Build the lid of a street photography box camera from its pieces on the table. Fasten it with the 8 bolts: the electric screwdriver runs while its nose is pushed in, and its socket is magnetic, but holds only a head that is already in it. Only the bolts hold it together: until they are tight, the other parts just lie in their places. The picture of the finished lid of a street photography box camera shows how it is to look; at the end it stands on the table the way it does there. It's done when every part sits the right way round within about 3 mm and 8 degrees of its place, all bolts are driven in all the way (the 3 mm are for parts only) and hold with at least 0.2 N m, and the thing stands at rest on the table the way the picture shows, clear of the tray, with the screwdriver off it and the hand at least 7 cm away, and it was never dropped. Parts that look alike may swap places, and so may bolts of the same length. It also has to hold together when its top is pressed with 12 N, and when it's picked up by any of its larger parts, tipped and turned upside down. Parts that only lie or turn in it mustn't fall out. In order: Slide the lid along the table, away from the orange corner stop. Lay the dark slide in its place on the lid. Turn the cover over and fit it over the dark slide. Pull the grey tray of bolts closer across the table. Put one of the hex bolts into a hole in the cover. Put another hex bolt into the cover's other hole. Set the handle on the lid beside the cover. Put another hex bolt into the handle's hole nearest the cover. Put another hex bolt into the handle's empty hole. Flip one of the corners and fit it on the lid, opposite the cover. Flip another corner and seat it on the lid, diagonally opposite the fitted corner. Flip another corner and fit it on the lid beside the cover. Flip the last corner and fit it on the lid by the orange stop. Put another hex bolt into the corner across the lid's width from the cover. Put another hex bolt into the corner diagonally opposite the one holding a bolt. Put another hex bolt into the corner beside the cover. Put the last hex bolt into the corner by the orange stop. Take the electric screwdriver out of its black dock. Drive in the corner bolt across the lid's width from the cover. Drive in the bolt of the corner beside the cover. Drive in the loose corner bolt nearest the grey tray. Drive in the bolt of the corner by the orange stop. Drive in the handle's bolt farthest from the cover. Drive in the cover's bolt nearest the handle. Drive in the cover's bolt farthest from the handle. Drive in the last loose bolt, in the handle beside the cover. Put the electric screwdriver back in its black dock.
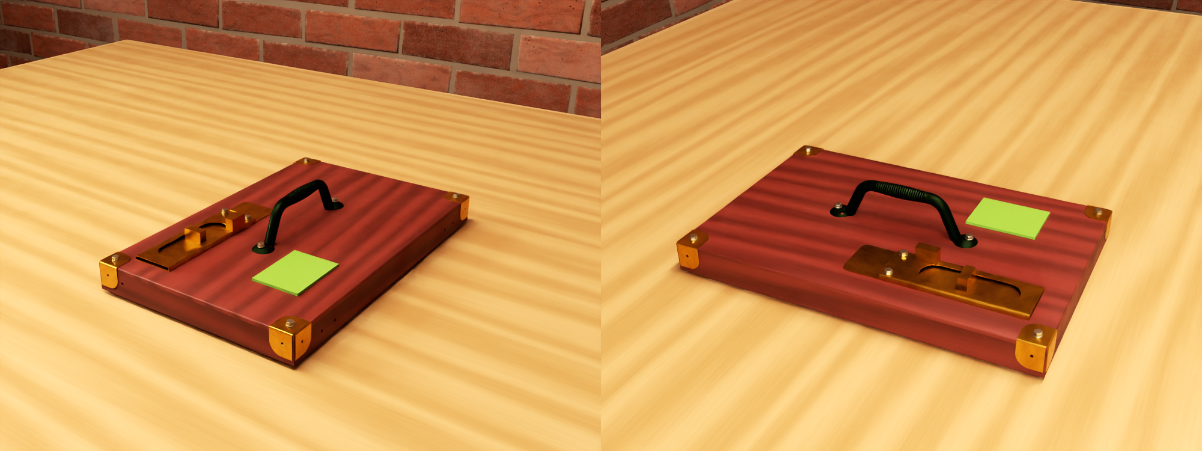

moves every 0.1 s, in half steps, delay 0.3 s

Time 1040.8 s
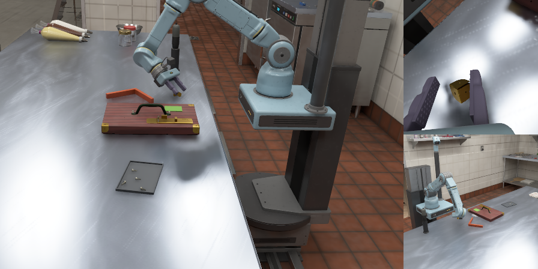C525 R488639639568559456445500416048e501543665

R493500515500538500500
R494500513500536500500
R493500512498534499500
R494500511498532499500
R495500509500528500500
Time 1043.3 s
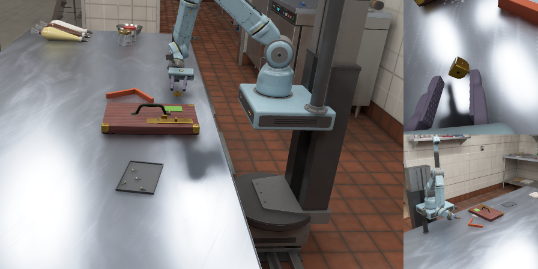C525 R483639649496557418400502506037e509533679

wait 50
R500502497
R500508490
R503512484
R503510487
R503506493502500501500
R503504497
hold
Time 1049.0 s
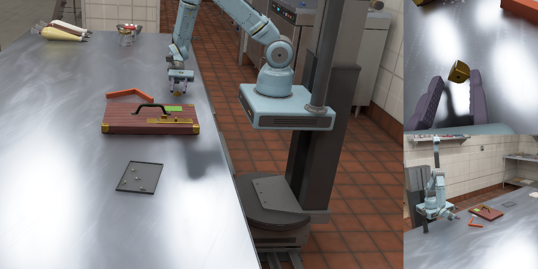C525 R483641647497557418400502506037e508534678

hold
R500500500500500500488
hold
hold
hold
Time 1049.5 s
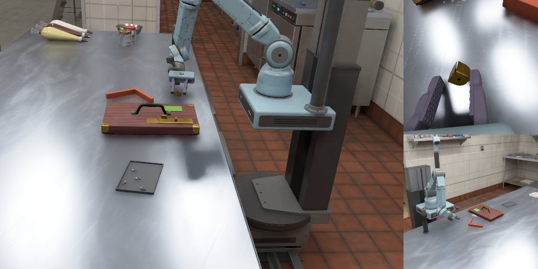C525 R484641646496558418400501506037e508534678

hold
R500500500500500500493
R500500500500500500504
hold
hold
hold
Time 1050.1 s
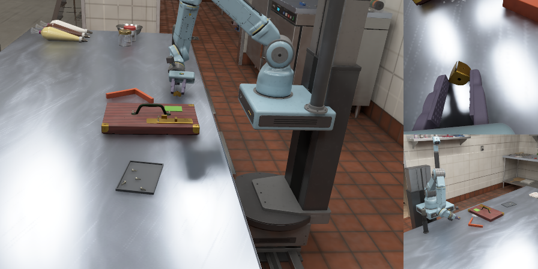C525 R484641646496558418400501506030e508534678

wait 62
R500492500
R500478500
R499468502500496500500
R499466502500492500500
R496474499503484500500
R494482495507472501500
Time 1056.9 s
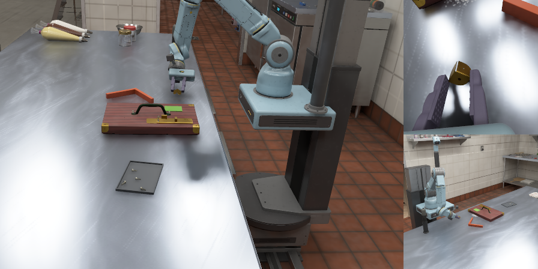C525 R484638646496558418400501505030e509532677

R492488491509466502500
R489490488507464501500
R487492487507464501500
R486494489509464502500
R486492489507464503500
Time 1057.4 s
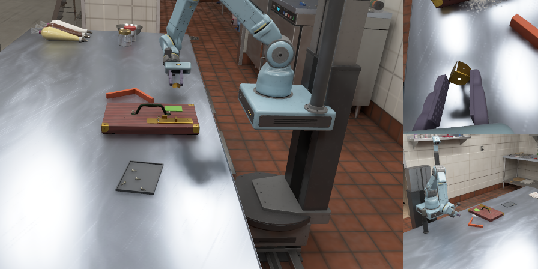C525 R482632645514562423401501483030e512529674

R484492485507464503500
R484494485507464503500
R483494483509464505500
R483494483508464506500
R484494482506464505500
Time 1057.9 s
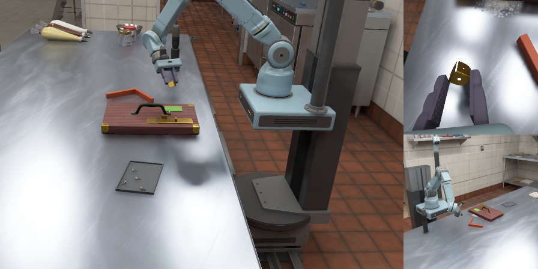C525 R478630642537568437413501450030e509531669

R484496485505464507500
R483496483505464507500
R483494483505464507500
R484494482505464507500
R485496483504464508500
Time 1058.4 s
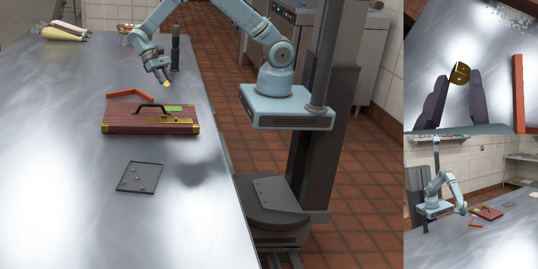C525 R473629638552574457436501424030e507535662

R485496483504464508500
R484496482504464508500
R483496483504462508500
R481496485501464508500
R481496482501464508500
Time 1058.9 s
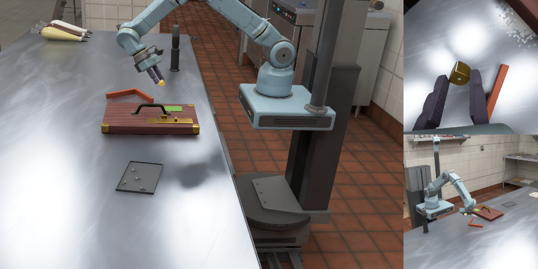C525 R469627633558579480465501406030e504539655

R481496482501464508500
R483498483501464508500
R481498485500464510500
R481498482498464509500
R481498482498464509500
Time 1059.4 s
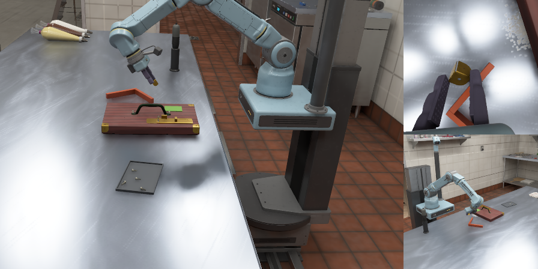C525 R463626628555584501500501400030e503542648

R481498485498464509500
R483496483498464509500
R481496482497464507500
R481496482497464507500
R481496482497464507500
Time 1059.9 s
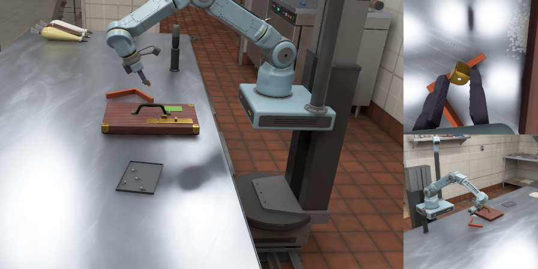C525 R458625624544588517534501406030e504544642

R481496482494464508500
R481498485494464508500
R483498483495464506500
R482500480495464506500
R483500483493464505500
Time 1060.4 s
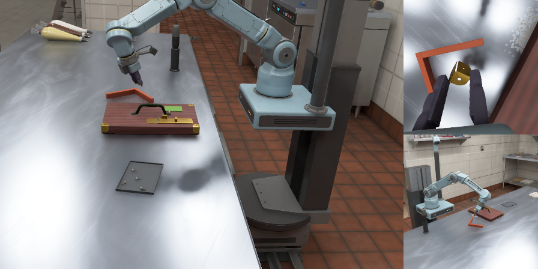C525 R453624619531592526564501423030e505545638

R483498486493464505500
R481498485492464506500
R484498482491464505500
R483500483492464504500
R483502483493464502500
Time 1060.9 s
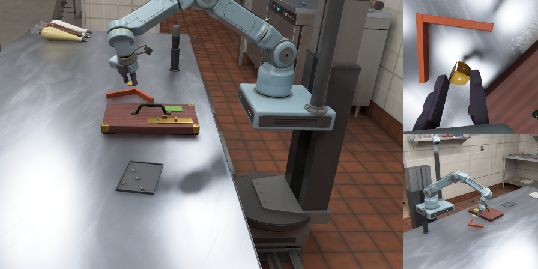C525 R448624614516594529586501450030e506544636

R481502485492464501500
R481500485490464502500
R481500482490464502500
R482500480492464501500
R481502485492464501500
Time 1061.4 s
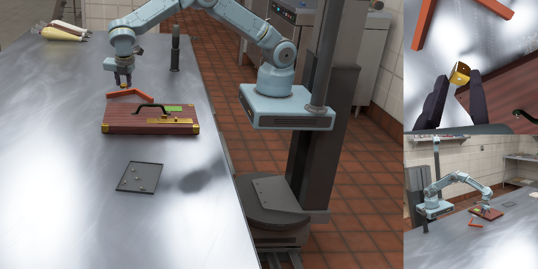C525 R443624610504597525598500482030e505544637

R483502486490464500500
R484500485491464498500
R485502483491464498500
R486502486491464498500
R484502487493464497500
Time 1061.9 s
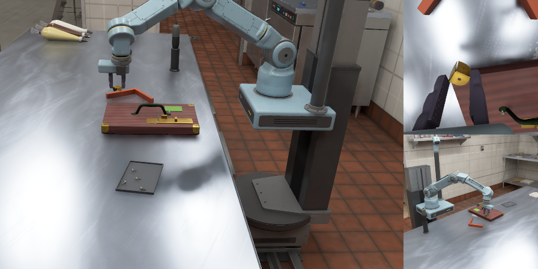C525 R438624605497599516599501517030e504545639

R486502486493466497500
R487504487493468497500
R489504491493470497500
R491504492494470495500
R491504492495472496500
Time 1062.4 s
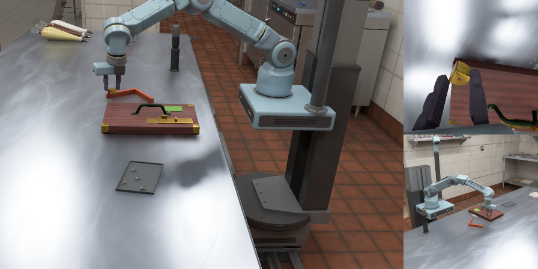C525 R434625601495600508587501549030e501549641

R491506492495474496500
R494506495495476496500
R495506496495476496500
R497514497498482496500
R498526499500492497500
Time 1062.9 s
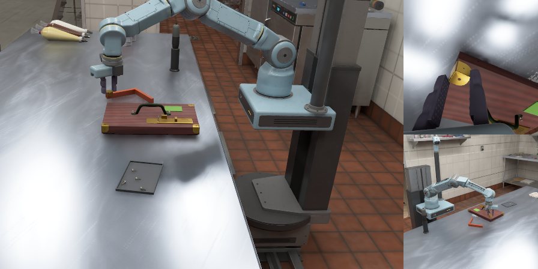C525 R432626599498600502571500570030e498554642

R498524499
R500512500500498500500
hold
R500500500
hold
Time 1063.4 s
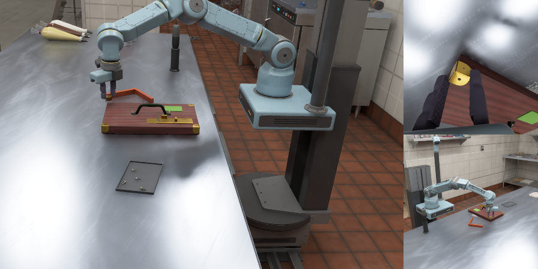C525 R431631599500600500563500578030e496558643

hold
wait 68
R500504500499502502500
R503514500497504500500
R503518500
R504520498498504499500
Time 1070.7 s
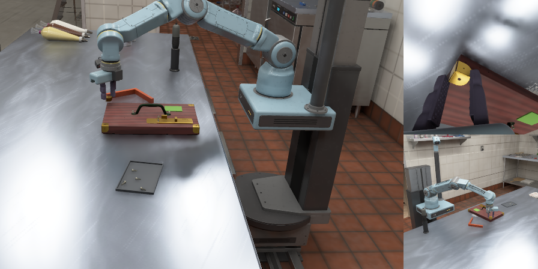C525 R431631599500600500563500578030e496558643

R504516495
R504510495
hold
R501500498500500500514
R500500500500500500505
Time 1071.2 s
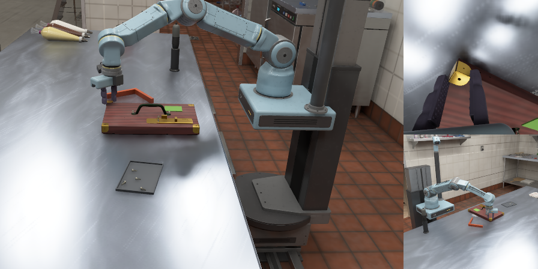C525 R432636598500600499565501576030e495559643

R500500500500500500505
hold
R502498501500500500496
R498496506
R490494510500498500495
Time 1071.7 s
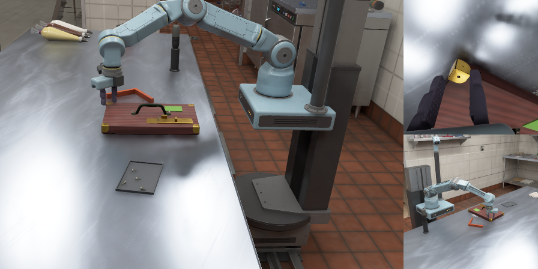C525 R432636598500600499565501576035e495559643

R481496510500496500505
R480498509500496500485
R482502506
R483506502
R488508498
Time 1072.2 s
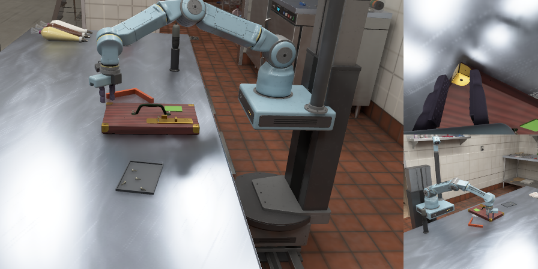C525 R429635600500600499564501577026e495560644

R495510496
R503508497
R504504498
R505500497
R505500497
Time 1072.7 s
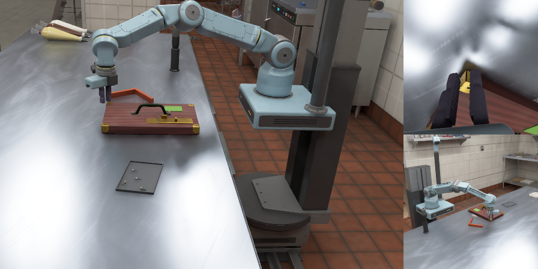C525 R427637600500600499563501577015e494565642

R507500495
R504500495
R503500497
hold
hold
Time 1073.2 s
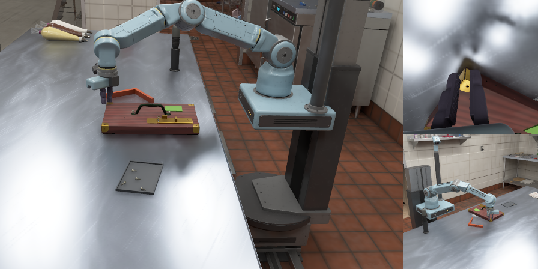C525 R428637599500600499563501577015e494564642

hold
hold
hold
hold
hold
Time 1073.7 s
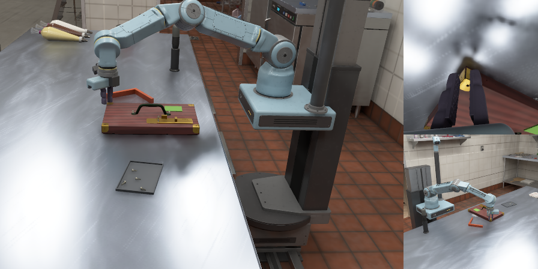C525 R428637599500600499563501577015e494563642

hold
hold
hold
hold
hold
hold
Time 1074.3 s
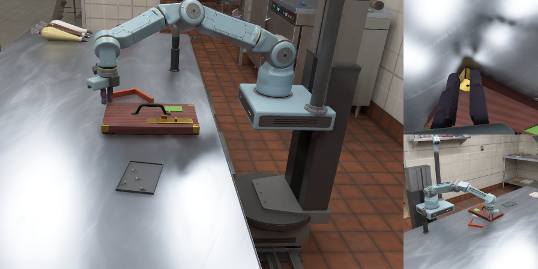C525 R428637599500600499563501577015e494563642

hold
hold
hold
hold
hold
hold
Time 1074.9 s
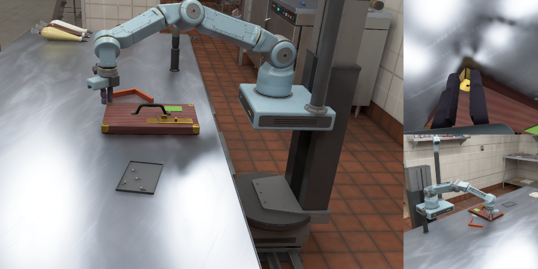C525 R428637599500600499563501577015e494563642

hold
hold
hold
hold
hold
hold
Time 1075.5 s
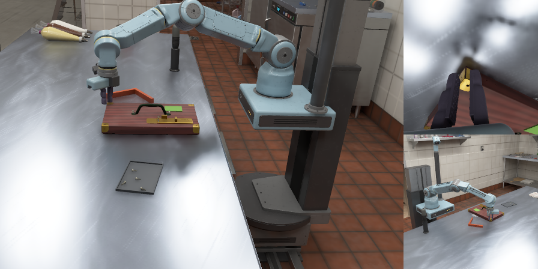C525 R428637599500600499563501577015e494563642

hold
hold
hold
hold
hold
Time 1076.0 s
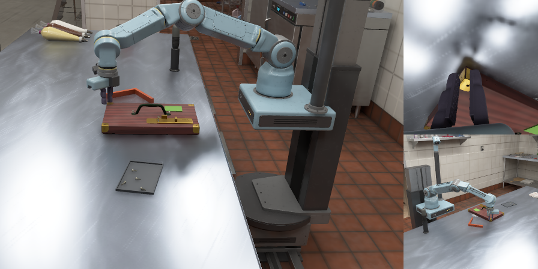C525 R428637599500600499563501577015e494563642

hold
hold
hold
hold
hold
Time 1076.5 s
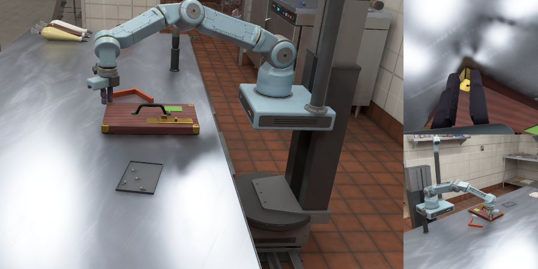C525 R428637599500600499563501577015e494563642

hold
hold
hold
hold
hold
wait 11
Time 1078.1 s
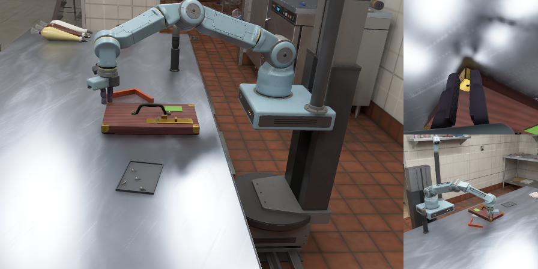C525 R428637599500600499563501577015e494563642

hold
hold
hold
hold
hold
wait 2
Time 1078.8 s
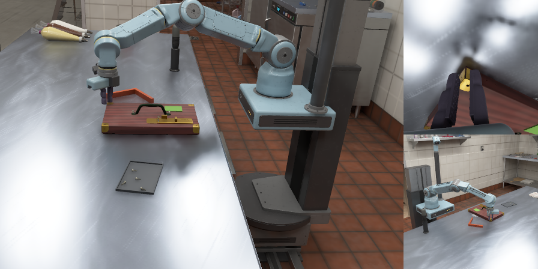C525 R428637599500600499563501577015e494563642

hold
hold
hold
hold
hold
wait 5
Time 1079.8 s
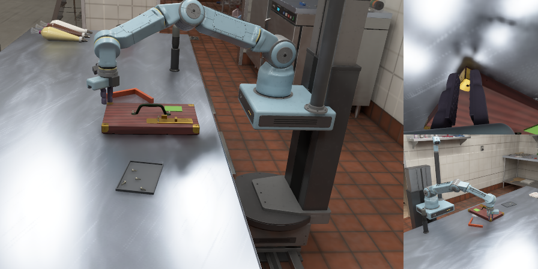C525 R428637599500600499563501577015e494563642

hold
hold
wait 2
R500500500501498498510
R503500500
R503500503
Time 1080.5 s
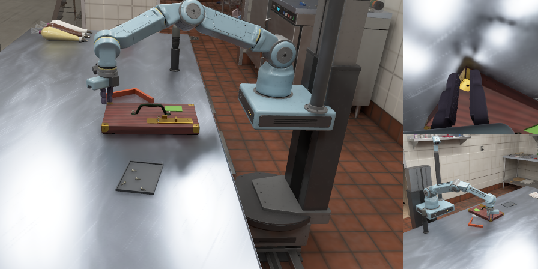C525 R428637599500600499563501577015e494563642

R502494504
R498488506
R496476505
R496462502
R499452494503492505500
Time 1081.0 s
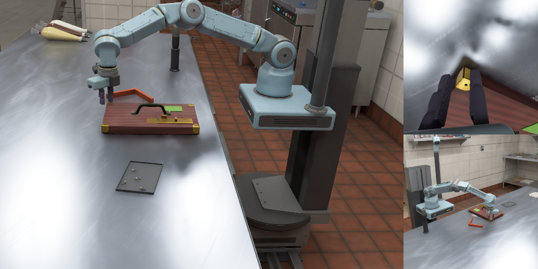C525 R429636599501600499563500578025e494563642

R504450485507480511500
R511456470508474512500
R515462456510470513503
R519470448510468516503
R521476445507468516496
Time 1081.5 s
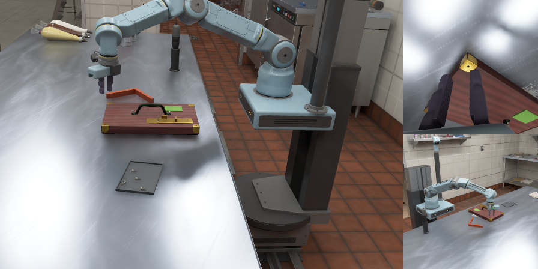C525 R429625597496600502555501584025e497557641

R520480444506468518500
R520484441505468519500
R522486438503468518500
R521492440503468518497
R522494438502468517500e517488483
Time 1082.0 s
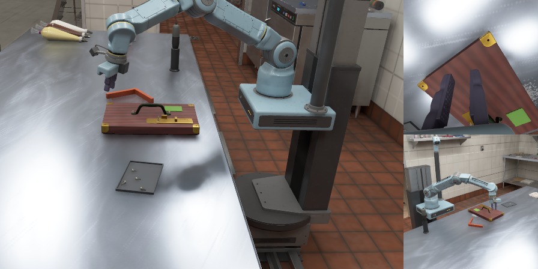C525 R434618583479598506527500596022e503550633

R520494437500468518500
R520498441499470517500
R520500447499474514500
R514502460498480512500
R509502474498486509503
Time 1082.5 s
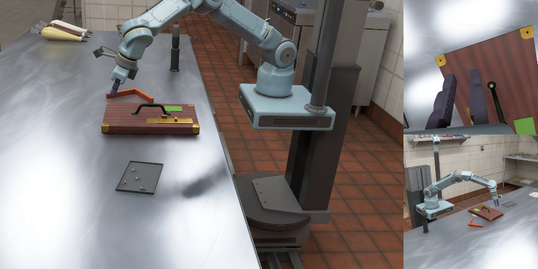C525 R439616566462592499497500600019e509546627

R506500487499494504503
R503500497500498503503
R500500500500500500496
hold
hold
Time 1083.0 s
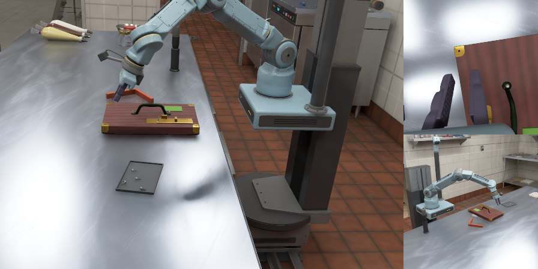C525 R443616558455589492484500599022e511544624

hold
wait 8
B500505500
B501517500
B501532500
B500545500
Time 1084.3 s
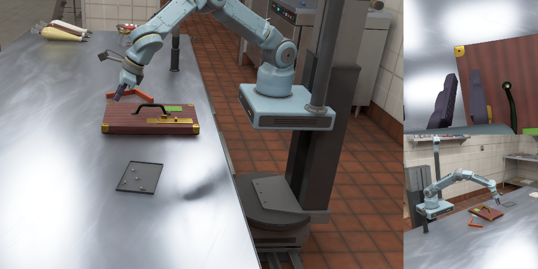C525 R443616558455589492484500599018e511544624

R501500498 B500552500
B501554500
B501550500
B500542500
B500529500
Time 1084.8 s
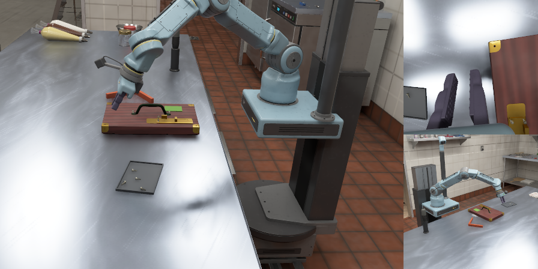C525 R445616537455589492484500599018e513544606

B501514500
hold
hold
hold
hold
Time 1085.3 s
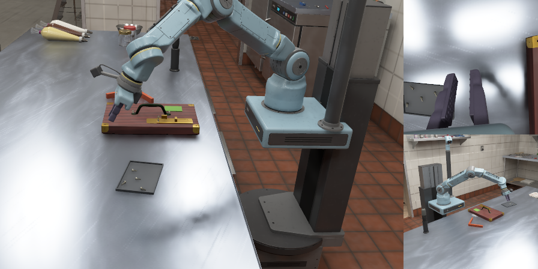C525 R446616520455589493484500599018e515544586

hold
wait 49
R501500496500498500500
R504502485499494504500
R509504474498488509503
R514504460497480510503
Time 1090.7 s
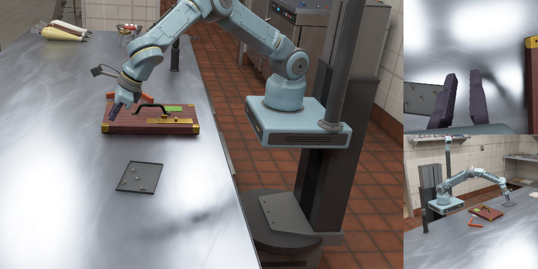C525 R446616520455589492484500599018e515544586

R518506450497474513503
R521510442495470516495
R521510440492470516500
R521512440492470516500
R521514440492468516500
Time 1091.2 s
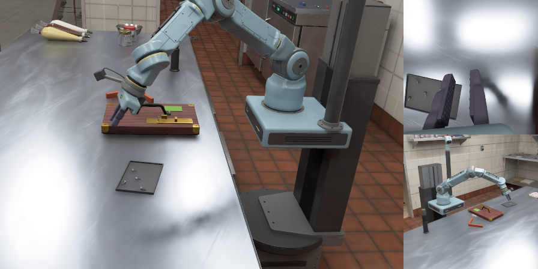C525 R449617512450585484470500595021e516544584

R521518440490468515500
R520522441489468514500
R518524443489468514500
R516524446489470514500e499524479
R514526455488474511500
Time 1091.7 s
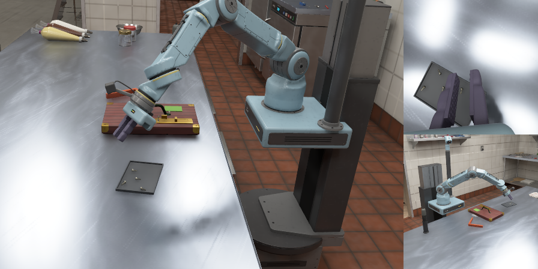C525 R454621495445575462443500582016e518547578

R512528466488478508500
R513530472491478508500e475536505
R508534478492480506500
R501536483489482507500
R502532488491486505500
